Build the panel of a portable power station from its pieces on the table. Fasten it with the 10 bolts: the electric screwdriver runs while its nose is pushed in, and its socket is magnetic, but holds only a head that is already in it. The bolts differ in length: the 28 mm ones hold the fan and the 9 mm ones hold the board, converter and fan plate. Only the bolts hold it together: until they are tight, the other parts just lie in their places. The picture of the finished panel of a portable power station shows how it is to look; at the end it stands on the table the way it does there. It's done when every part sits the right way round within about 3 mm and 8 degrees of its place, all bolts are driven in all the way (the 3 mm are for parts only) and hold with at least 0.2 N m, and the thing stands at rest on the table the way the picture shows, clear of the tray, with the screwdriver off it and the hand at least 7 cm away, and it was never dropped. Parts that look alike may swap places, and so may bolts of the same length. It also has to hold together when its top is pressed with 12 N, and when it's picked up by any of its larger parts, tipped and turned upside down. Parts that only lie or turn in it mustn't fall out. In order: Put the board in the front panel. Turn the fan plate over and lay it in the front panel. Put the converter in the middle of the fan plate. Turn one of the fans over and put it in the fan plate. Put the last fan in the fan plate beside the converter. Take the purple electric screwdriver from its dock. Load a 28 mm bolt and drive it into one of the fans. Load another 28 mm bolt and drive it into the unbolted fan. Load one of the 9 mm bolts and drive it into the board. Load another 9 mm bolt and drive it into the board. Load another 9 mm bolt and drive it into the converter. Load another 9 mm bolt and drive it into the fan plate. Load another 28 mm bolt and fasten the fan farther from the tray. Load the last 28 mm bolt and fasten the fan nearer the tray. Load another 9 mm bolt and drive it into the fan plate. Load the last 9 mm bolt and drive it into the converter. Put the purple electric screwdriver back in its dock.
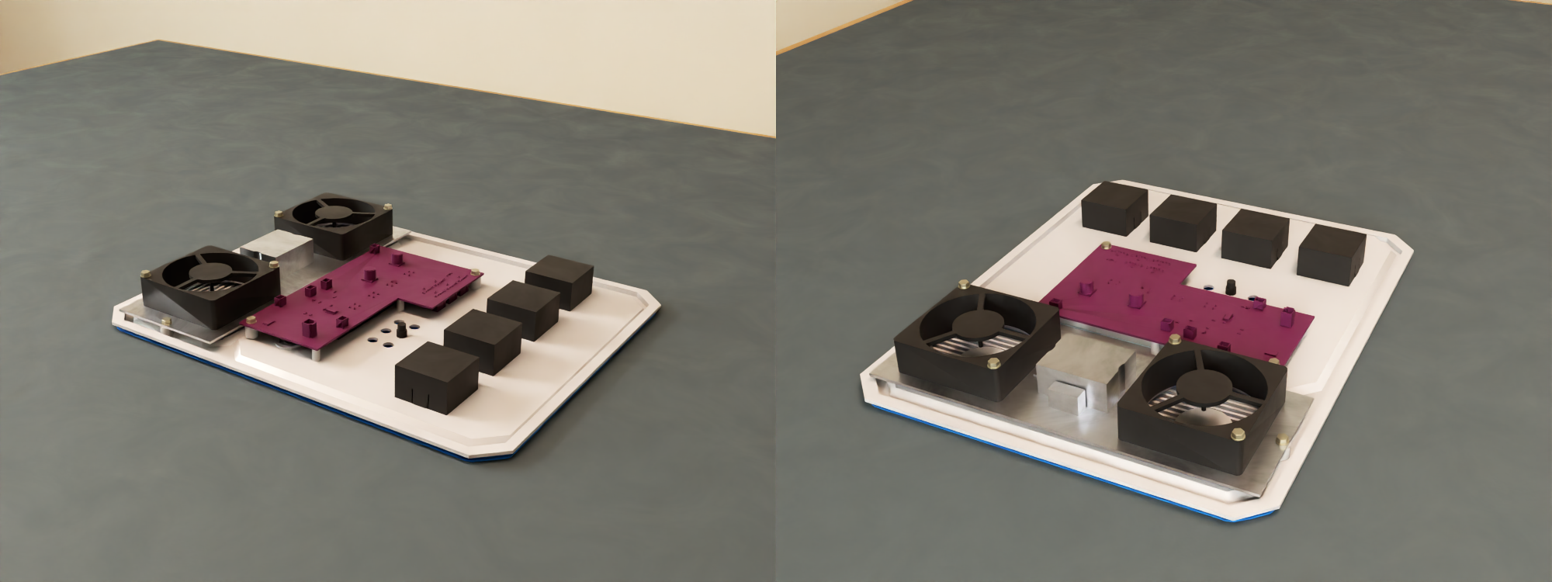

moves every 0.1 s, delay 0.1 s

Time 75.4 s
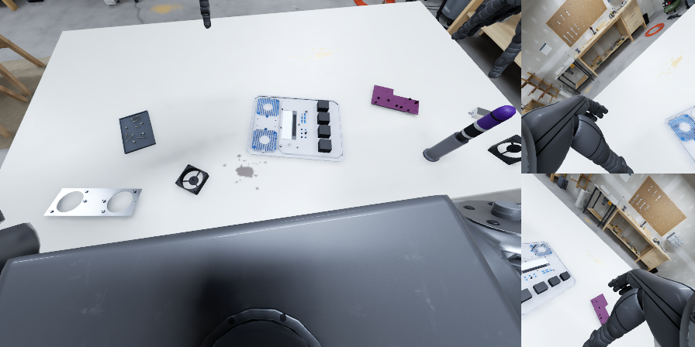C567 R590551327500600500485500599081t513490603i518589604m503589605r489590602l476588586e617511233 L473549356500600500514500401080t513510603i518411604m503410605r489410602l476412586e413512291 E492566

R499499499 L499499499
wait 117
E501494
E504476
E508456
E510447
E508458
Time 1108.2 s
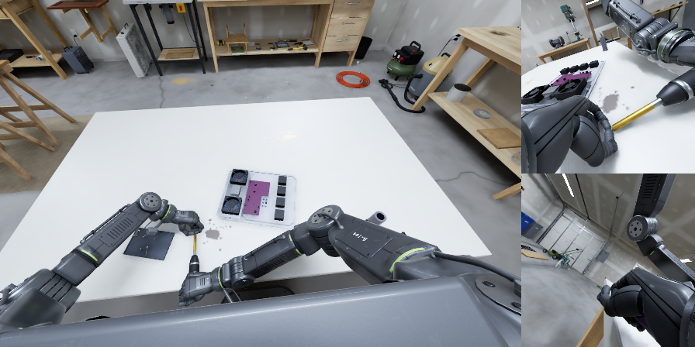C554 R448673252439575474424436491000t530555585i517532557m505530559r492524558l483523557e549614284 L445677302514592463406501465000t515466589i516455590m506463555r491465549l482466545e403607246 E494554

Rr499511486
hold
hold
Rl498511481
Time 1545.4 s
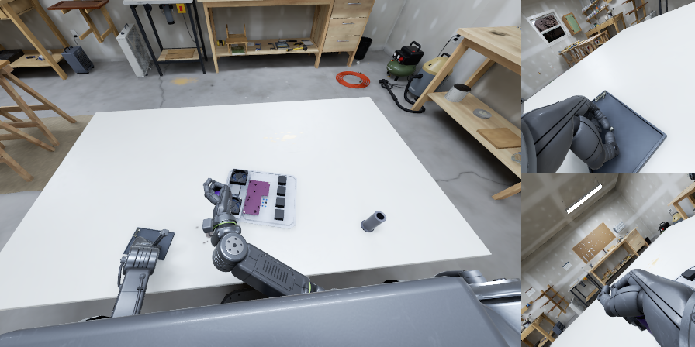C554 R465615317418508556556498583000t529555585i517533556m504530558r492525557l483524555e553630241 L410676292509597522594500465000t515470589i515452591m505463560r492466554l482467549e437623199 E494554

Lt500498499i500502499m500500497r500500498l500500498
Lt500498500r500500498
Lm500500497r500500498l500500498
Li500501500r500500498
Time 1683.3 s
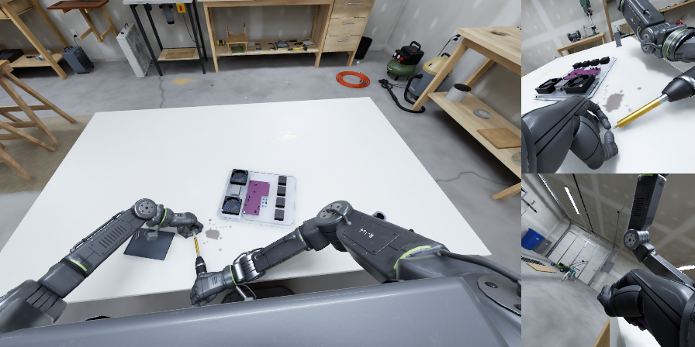C554 R457672250439570464429431486000t529555585i517533556m505530558r493525557l482524554e555612287 L445677301520592466414501450000t514469589i516452591m506463555r491465549l482466545e400606241 E494554

hold
Li500500501
hold
Rt499501500
hold
Lt499501500
Li500499500
hold
Rl499511484
Rt500501500i499505492
Lt500500501i499500500
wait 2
Rl499511485
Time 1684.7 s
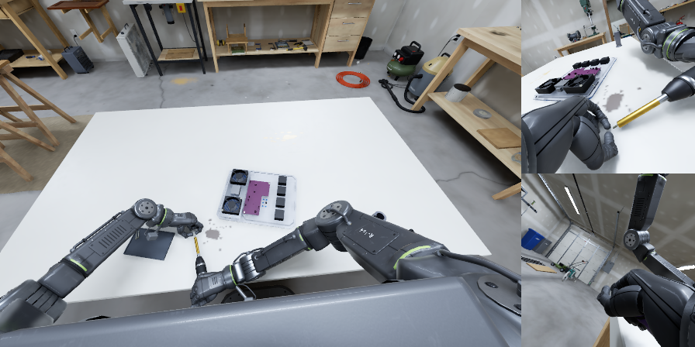C554 R457672250439570464429431486000t529555586i517533556m505530558r493525557l483524554e555612287 L445677301520592466414501450000t513469589i516452591m506463555r491465549l482466545e400606241 E494554

Rt499501499
Li501501500
hold
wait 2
Rt499501499
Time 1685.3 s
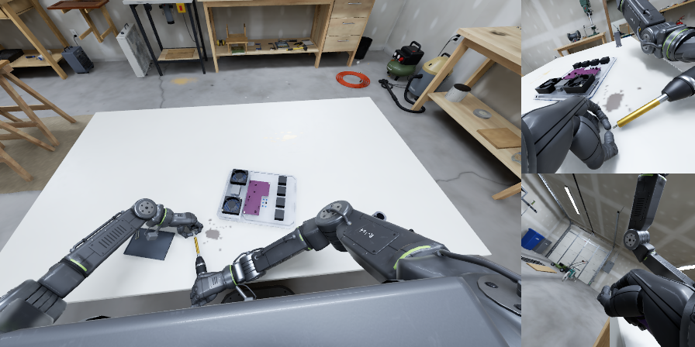C554 R457672250439570464429431486000t529555586i517533556m505530558r493525557l483524554e555612287 L445677301520592466414500450000t514469589i516453591m506463555r491465549l482466545e400606241 E494554

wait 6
Lt500500501
Rr499510487
hold
hold
Rt500501499
hold
hold
hold
hold
Rt500501500
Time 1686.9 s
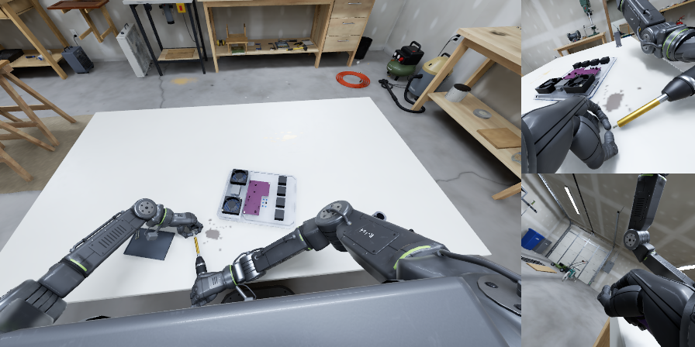C554 R457672250439570464429431486000t529555585i517533556m505530558r493525557l483524554e555612287 L445677301520592466414500450000t514469589i516453591m506463555r491465549l482466545e400606241 E494554

hold
hold
hold
Lt500499500
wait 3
Rt499501500 Li500499500
Rl498511486
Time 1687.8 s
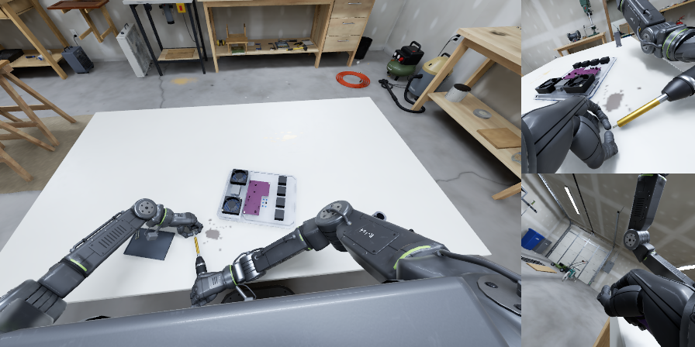C554 R457672250439570464429431486000t530555586i517533556m505530558r493525557l483524554e555612287 L445677301520592466414500450000t514468589i516452591m506463555r491465549l482466545e400606241 E494554

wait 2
Rt499502499
hold
Ri500505491m501508486
Rl499511485
hold
Rt499502498m500508486
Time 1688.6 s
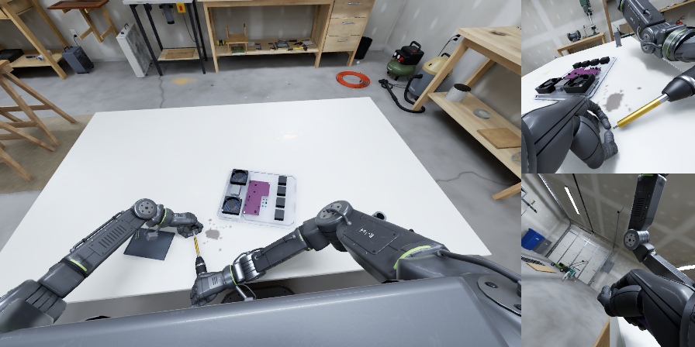C554 R457672250439570464429431486000t529555586i517533556m505530558r493525557l482524554e555612287 L445677301520592466414500450000t514468589i516452591m506463555r491465549l482466545e400606241 E494554

hold
hold
Rt499501499
hold
hold
hold
Lt499500501
Ri499505492
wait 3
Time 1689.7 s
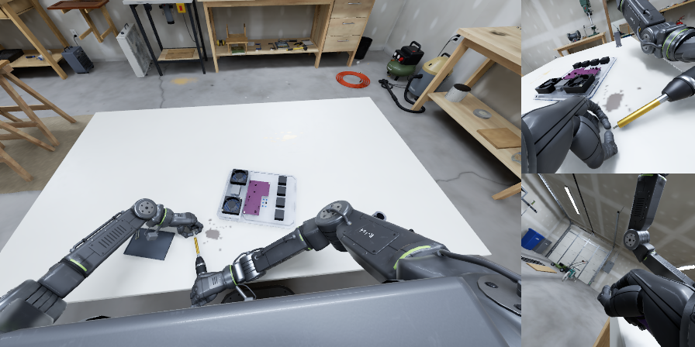C554 R457672250439570464429431486000t529555585i517533555m505530558r493525557l483524555e555612287 L445677301520592466414500450000t514468589i516452591m506463555r491465549l482466545e400606241 E494554

hold
hold
Rr498510487 Lt500501501
Rt500501500
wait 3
Lt499501501
Rm499508486
Rt499501499
Rr499510487
Rl498510484
Ri500506492
hold
hold
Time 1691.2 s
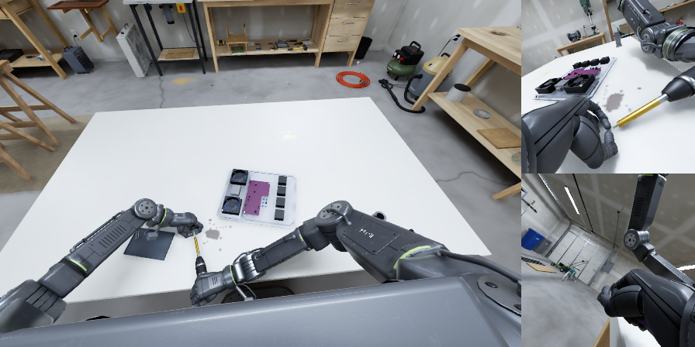C554 R457672250439570464429431486000t529555585i517533556m504530558r492525557l482524554e555612287 L445677301520592466414500450000t514468589i516452591m506463555r491465549l482466545e400606241 E494554

Rl499511485
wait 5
Rl499511485
hold
hold
Rm500508487
hold
hold
R502498499 Lt500502501
R504494493t499502499 L501497499
